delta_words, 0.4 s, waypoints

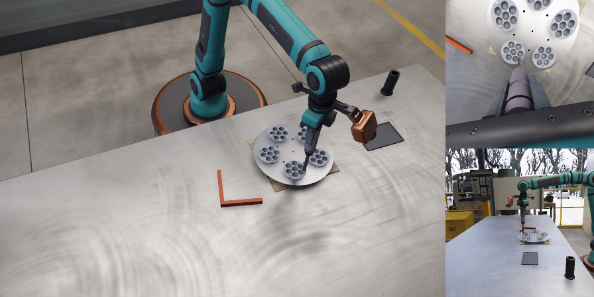R 260 841 720, 2 100 -2, 61 1 80, 32. Base. Camera 1046, 0 78 63, 100 0 0

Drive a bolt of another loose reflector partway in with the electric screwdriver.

R left 8 near 4 tipaway 2 tipright 3 close 32 B500500500
